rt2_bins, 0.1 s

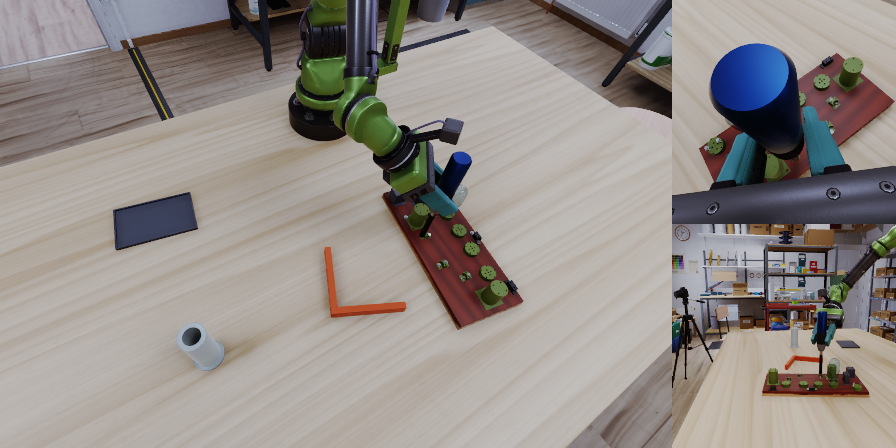R 422 -5 144, 47 60 -65, 78 -62 0, 37. Camera 622 -380 588, -45 34 -83, 52 85 7

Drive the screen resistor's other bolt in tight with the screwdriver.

0 128 128 130 128 128 128 253
